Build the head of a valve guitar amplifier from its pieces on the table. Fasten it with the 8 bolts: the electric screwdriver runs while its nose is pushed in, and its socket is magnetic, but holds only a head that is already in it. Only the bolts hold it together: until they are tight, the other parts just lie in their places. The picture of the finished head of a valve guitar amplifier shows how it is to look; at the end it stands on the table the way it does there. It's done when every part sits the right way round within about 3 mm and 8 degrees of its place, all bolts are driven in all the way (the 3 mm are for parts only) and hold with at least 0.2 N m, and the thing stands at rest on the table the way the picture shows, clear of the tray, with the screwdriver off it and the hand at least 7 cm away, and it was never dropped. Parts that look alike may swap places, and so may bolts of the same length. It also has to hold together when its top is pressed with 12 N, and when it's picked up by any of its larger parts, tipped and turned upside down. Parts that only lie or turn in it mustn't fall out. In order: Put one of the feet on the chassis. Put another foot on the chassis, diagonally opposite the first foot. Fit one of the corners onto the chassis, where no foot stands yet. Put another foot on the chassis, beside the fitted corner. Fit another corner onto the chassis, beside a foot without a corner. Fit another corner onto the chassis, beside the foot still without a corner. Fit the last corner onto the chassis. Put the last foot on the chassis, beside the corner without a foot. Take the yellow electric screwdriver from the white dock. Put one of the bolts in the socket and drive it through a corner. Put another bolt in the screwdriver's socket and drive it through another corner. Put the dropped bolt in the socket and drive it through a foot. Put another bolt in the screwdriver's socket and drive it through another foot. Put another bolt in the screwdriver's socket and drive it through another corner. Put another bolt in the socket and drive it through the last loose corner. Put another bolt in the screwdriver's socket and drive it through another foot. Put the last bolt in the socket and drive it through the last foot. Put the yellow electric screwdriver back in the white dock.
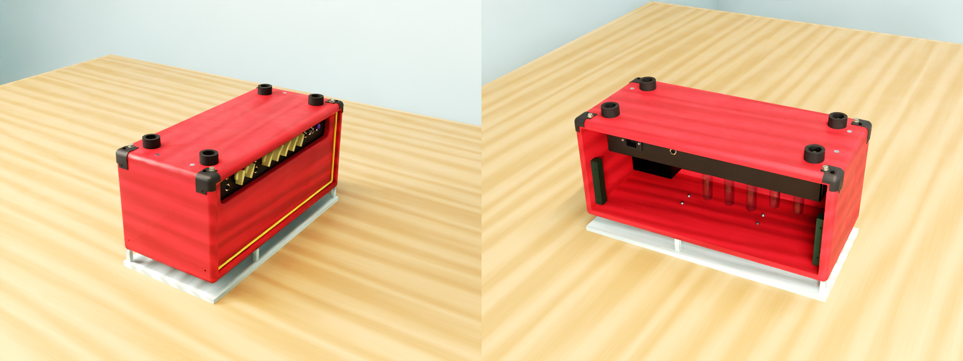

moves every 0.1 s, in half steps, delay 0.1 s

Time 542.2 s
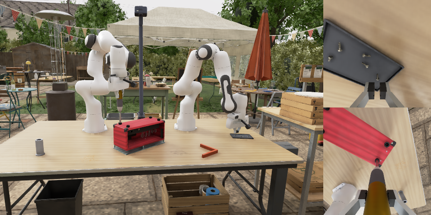C511 R437550574502600500474500403034e383467678 L639622645497600504413499450009e580477657

R500508502
R498510502500500500500
R498510504
hold
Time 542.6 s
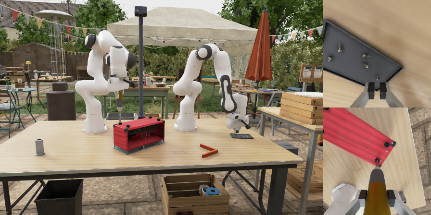C511 R437550575503600499474500403034e383467678 L639622645497600504413499450009e580477657

R500510504
hold
R500510504
R498510502
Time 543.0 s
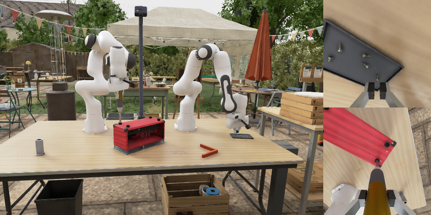C511 R437551575503600499474500403034e383467679 L639622645497600504413499450009e580477657

hold
R500510502
hold
hold
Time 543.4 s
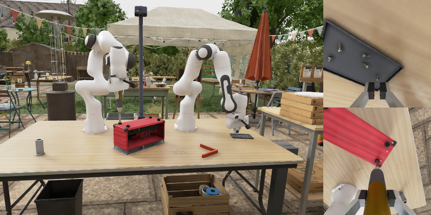C511 R437551575502600499474500403034e383467678 L639622645497600504413499450009e580477657

hold
R500510502
Re472492479
hold
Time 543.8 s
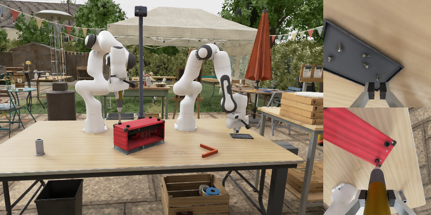C511 R437551575502600499474499403034e383467678 L639622645497600504413499450009e580477657

R500512502
hold
R500510504
hold
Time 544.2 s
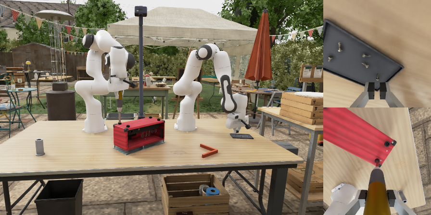C511 R437551575502600499474499403034e380466676 L639622645497600504413499450009e580477657

R502512504
hold
hold
R500512504
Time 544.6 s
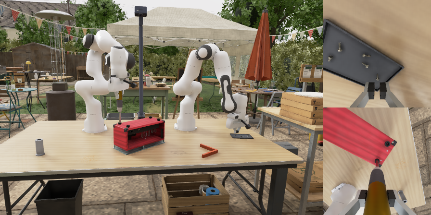C511 R437551575502600499474499403034e380466677 L639622645497600504413499450009e580477657

hold
hold
hold
hold
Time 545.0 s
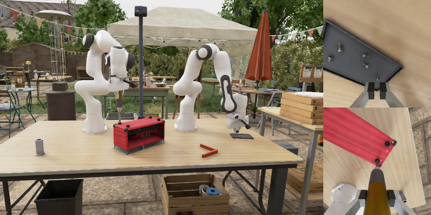C511 R437551576502600498474499403034e380466677 L639622645497600504413499450009e580477657

hold
hold
hold
hold
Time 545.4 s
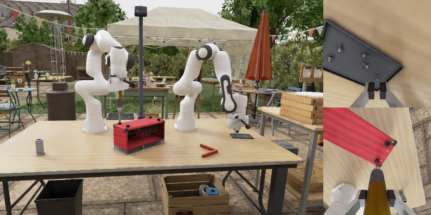C511 R437551576502600499474499403034e380466677 L639622645497600504413499450009e580477657

hold
Re479496484
hold
hold
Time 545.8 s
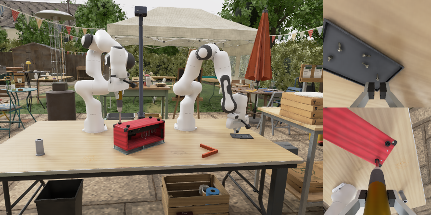C511 R437551576502600499474499403034e378466676 L639622645497600504413499450009e580477657

hold
R500510502
hold
hold
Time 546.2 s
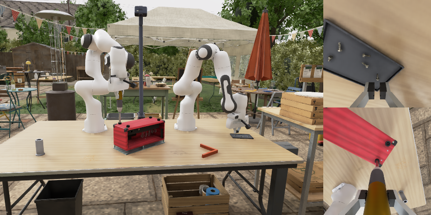C511 R437551576502600499474500403034e377466675 L639622645497600504413499450009e580477657

hold
hold
R500512502
hold
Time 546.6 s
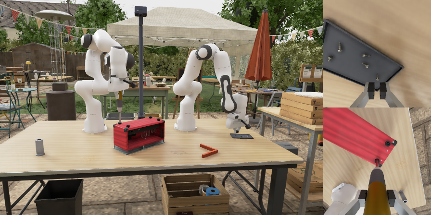C511 R437551576502600499474499403034e377466675 L639622645497600504413499450009e580477657

hold
hold
R502510502
hold
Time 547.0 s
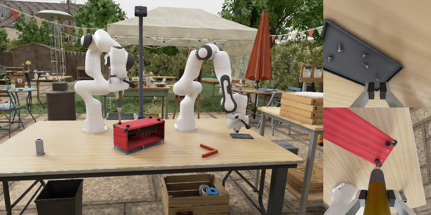C511 R437551576502600499474500403034e377466675 L639622645497600504413499450009e580477657

hold
hold
hold
hold
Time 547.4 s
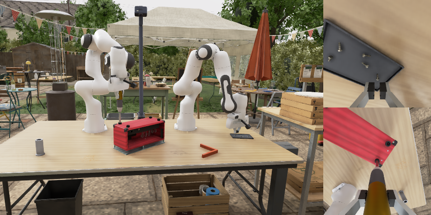C511 R437551576502600499474500403034e377466675 L639622645497600504413499450009e580477657

hold
hold
hold
hold
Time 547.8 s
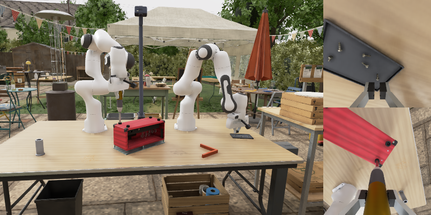C511 R437551576502600499474500403034e377466675 L639622645497600504413499450009e580477657

hold
hold
hold
hold
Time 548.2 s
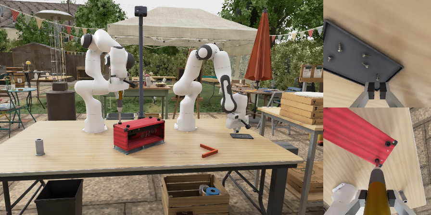C511 R437551576502600499474500403034e377466675 L639622645497600504413499450009e580477657

hold
hold
hold
L500504500500498500500
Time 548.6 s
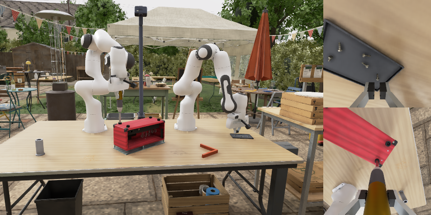C511 R437551576502600499474500403034e377466675 L639622645497600504413499450009e580477657

L500512500500494500500
L500520500500494500500
L500522498
L500518498
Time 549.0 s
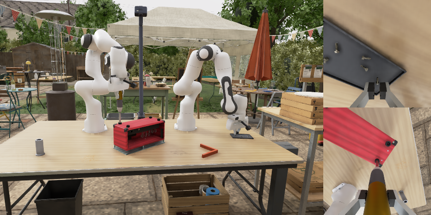C511 R437551576502600499474500403034e377466675 L639625645496600504415499447009e582478655

L502514500
L500510502
L500506502
hold
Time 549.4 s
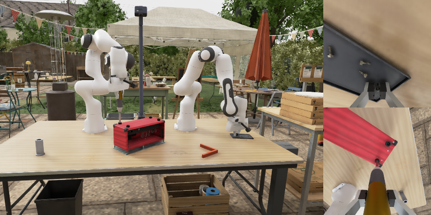C511 R437551576502600499474500403034e377466675 L639628644497600504415499447009e585480653

L500502500
hold
hold
hold
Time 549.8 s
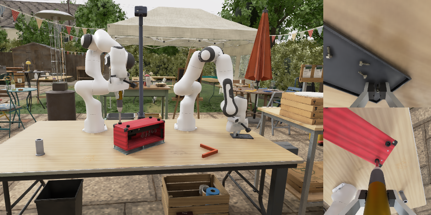C511 R437551576502600499474500403034e377466675 L639628645497600504415499447009e585481653

hold
hold
hold
hold
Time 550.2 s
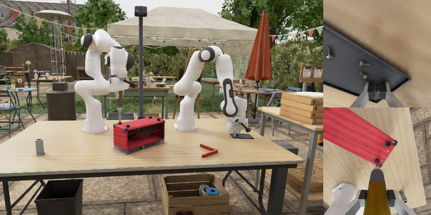C511 R437551576502600499474500403034e377466675 L639628645497600504415499447009e585481653

hold
L500502500
hold
L500502500
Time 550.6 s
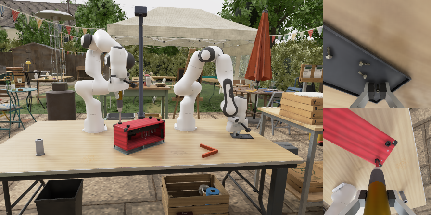C511 R437551576502600499474500403034e377466675 L639628644496600504415499447009e585481653

L500500500500500500497
hold
hold
hold
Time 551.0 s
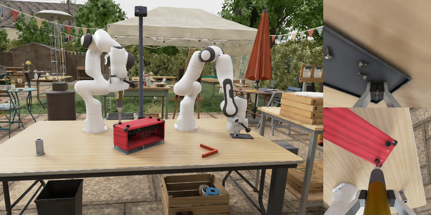C511 R437551576502600499474500403034e377466675 L639629645496600504415499447003e585481653

hold
hold
hold
hold
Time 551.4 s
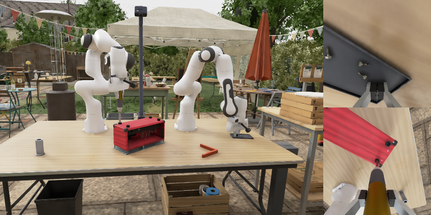C511 R437551576502600499474500403034e377466675 L639629645496600504415499447003e585481653

hold
hold
hold
hold
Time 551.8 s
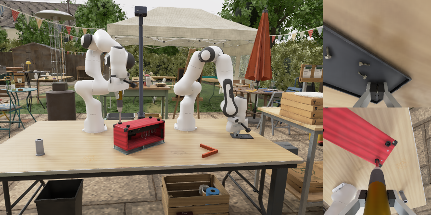C511 R437551576502600499474500403034e377466675 L639629645496600504415499447003e585481653

hold
hold
hold
hold
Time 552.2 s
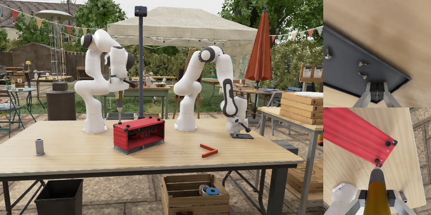C511 R437551576502600499474500403034e377466675 L639629645496600504415499447003e585481653

hold
hold
hold
hold
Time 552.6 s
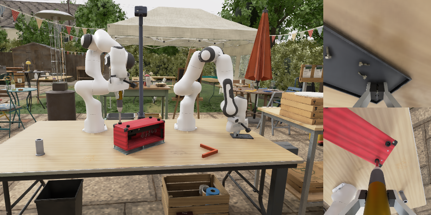C511 R437551576502600499474500403034e377466675 L639629645496600504415499447003e585481653

hold
hold
hold
R500512500
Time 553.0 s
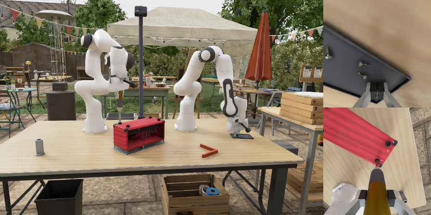C511 R437551576502600499474500403034e377466675 L639629645496600504415499447003e585481653

hold
R500510500
hold
hold
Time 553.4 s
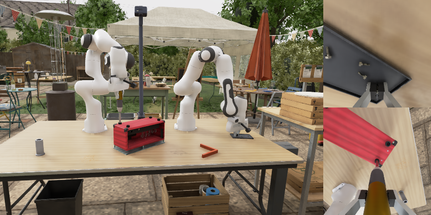C511 R437551576502600499474500403034e377465675 L639629645496600504415499447003e585481653

R500512500
hold
hold
R500510502
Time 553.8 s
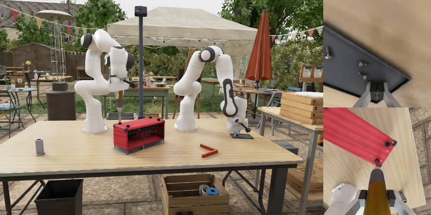C511 R437551575502600499474499403034e377465675 L639629645496600504415499447003e585481653

hold
R500512502
hold
hold
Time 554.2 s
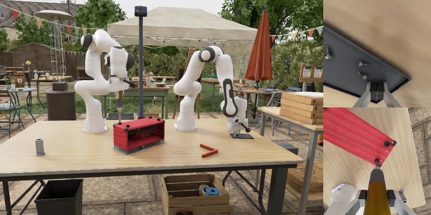C511 R437551575502600498474499403034e377465675 L639629645496600504415499447003e585481653

hold
hold
hold
Re485498487
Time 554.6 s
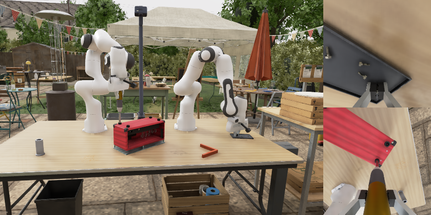C511 R437551575502600499474499403034e377465675 L639629645496600504415499447003e585481653

hold
hold
hold
hold
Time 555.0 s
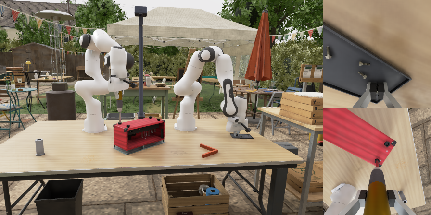C511 R437551575502600498474499403034e376465674 L639628644496600504415499447003e585481653

hold
hold
hold
hold
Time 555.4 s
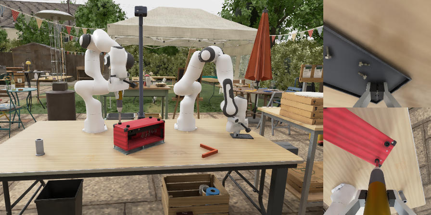C511 R437551575502600499474499403034e376465674 L639629645496600504415499447003e585481653

hold
hold
hold
hold
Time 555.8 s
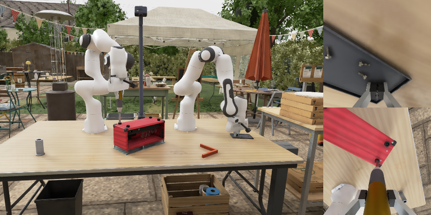C511 R437551575502600499474499403034e376465674 L639629645496600504415499447003e585481653

hold
R502512504
R501514506
hold
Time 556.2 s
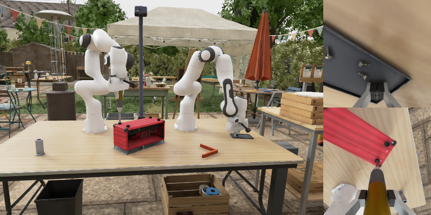C511 R437551575502600498474499403034e376465674 L639629645496600504415499447003e585481653

R499512506
hold
R499512506
R502512504
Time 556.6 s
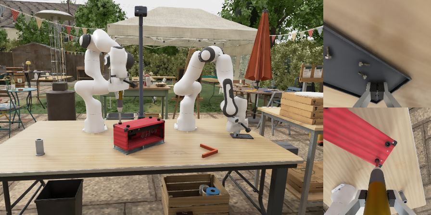C511 R437551576502600498474499403034e375465674 L639629645496600504415499447003e585481653

R502512504
hold
hold
hold
